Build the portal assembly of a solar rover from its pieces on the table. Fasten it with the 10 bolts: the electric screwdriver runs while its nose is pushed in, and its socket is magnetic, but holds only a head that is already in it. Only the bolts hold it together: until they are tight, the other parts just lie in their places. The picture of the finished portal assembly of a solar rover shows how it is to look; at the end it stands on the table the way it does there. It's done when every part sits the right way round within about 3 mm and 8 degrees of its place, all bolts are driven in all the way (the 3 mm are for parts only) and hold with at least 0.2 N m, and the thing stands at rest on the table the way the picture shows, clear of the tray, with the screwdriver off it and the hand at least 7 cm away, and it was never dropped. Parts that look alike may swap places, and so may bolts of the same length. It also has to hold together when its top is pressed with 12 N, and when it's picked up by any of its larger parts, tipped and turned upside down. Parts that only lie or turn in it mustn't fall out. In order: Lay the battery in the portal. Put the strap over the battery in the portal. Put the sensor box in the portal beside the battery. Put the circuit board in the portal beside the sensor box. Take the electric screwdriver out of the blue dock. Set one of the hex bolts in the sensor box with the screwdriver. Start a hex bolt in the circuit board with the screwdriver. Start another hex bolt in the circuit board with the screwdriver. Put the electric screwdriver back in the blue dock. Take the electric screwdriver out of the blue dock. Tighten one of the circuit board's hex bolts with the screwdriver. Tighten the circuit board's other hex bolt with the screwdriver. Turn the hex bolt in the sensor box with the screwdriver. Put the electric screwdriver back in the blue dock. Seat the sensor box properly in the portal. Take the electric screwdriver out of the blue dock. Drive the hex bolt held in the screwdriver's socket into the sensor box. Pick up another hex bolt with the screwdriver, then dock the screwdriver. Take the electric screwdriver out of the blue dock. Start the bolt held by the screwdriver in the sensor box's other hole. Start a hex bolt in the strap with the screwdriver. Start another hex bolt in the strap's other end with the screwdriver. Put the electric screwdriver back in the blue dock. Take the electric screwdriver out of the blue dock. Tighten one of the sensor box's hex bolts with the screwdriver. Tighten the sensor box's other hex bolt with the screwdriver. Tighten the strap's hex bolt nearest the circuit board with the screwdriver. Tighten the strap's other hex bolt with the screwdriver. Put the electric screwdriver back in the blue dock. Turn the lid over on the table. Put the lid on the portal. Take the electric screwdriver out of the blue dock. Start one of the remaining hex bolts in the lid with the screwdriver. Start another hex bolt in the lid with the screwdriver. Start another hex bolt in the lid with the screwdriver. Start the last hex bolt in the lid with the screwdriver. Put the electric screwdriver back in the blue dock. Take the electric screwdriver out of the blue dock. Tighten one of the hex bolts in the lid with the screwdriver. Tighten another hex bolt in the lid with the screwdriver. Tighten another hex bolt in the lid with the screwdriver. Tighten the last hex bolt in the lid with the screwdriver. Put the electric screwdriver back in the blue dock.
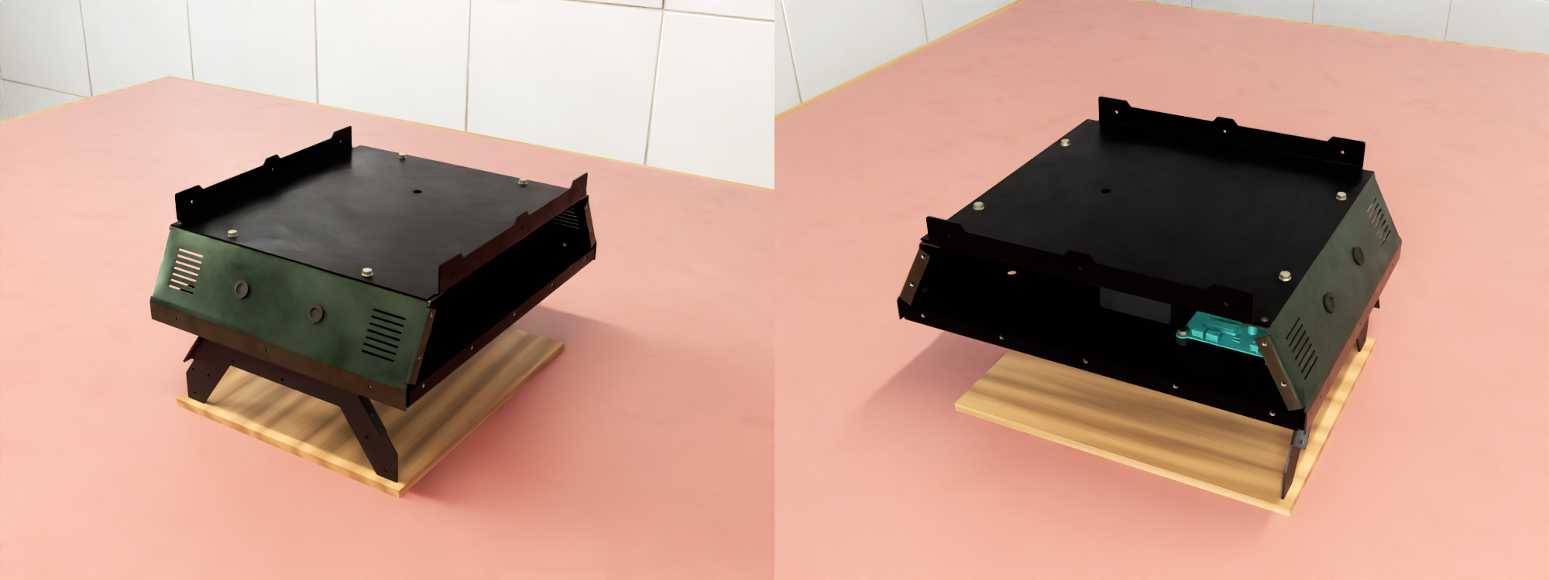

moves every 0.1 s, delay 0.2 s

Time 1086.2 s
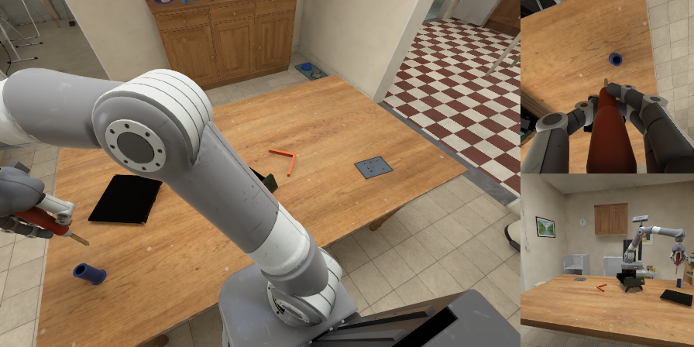C553 R373625306497600501400497495018t500478675i530507678m500519677r470594676e473543297

R495511489
R500510497
R501505501
hold
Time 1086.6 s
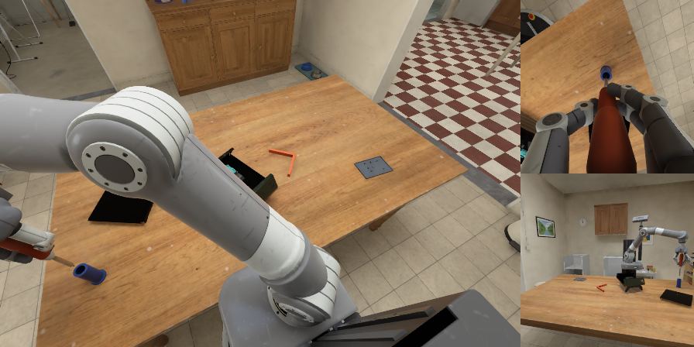C553 R368630295497600501400496509018t500478675i530507678m500519677r470594676e468545294

hold
hold
hold
R501499500
hold
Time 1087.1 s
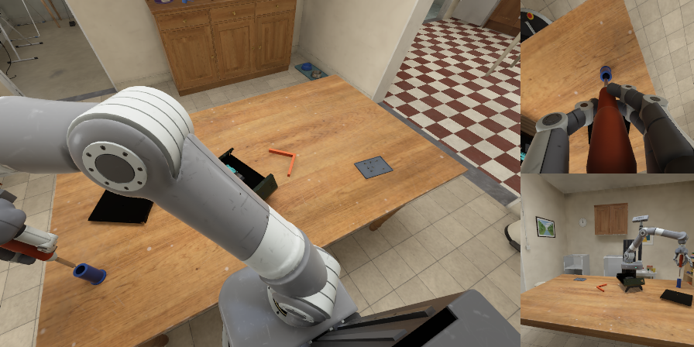C553 R368631295496600501400496508018t500478675i530507678m500519677r470594676e468545294

hold
hold
hold
hold
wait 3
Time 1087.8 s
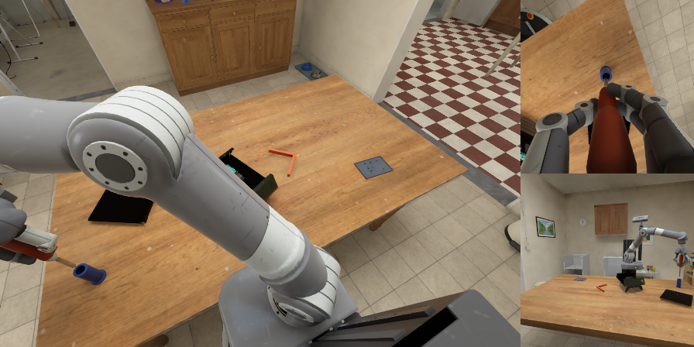C553 R368631295496600501400496508018t500478675i530507678m500519677r470594676e468545294

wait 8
Rm500473487
hold
hold
hold
hold
R500501500
R500507501
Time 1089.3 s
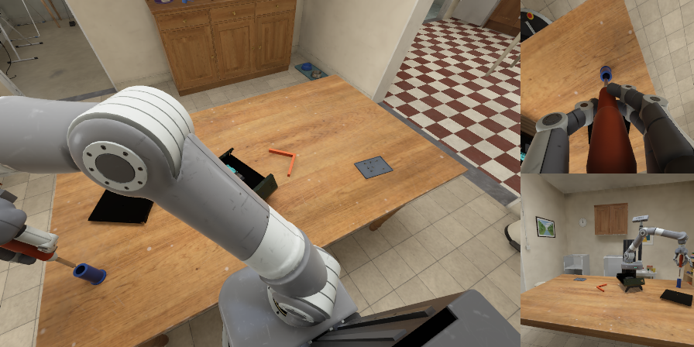C553 R368631295496600501400496508018t500478675i530507678m500519677r470594676e468545294

R500514500
R501521498
R501526497
R501528498
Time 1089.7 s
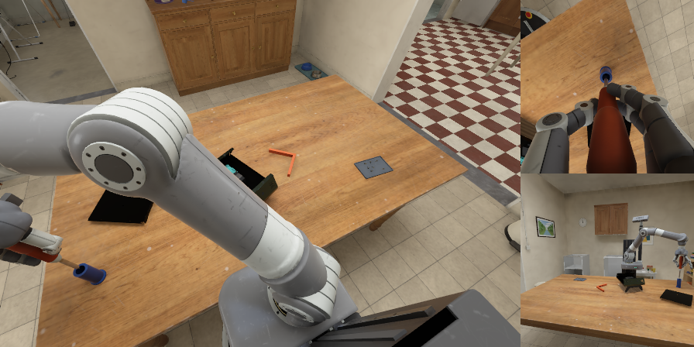C553 R368636295496600501400496508018t500478675i530507678m500519677r470594676e467546294

R501529500
R500529500
R499525500
R500519499
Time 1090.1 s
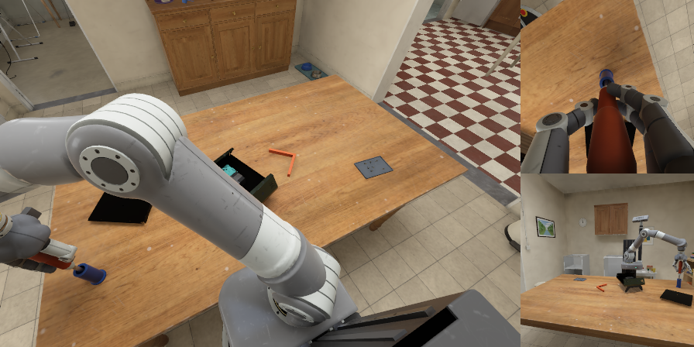C553 R368650294497600501400496508018t500478675i530507678m500519677r470594676e464548295

R500511500
R500503500
hold
hold
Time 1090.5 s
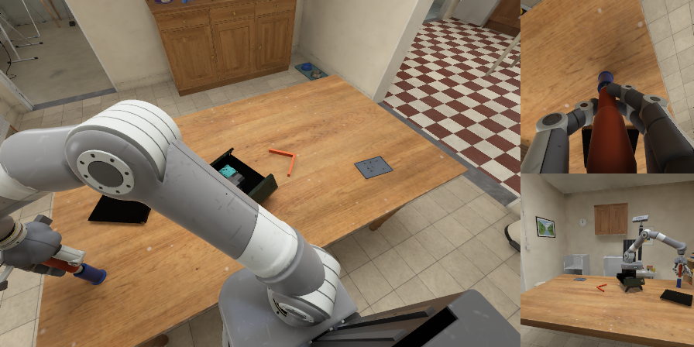C553 R367658294496600501400496508018t500478675i530507678m500519677r470594676e462551296

hold
hold
R501500500
R501502500
R500502500
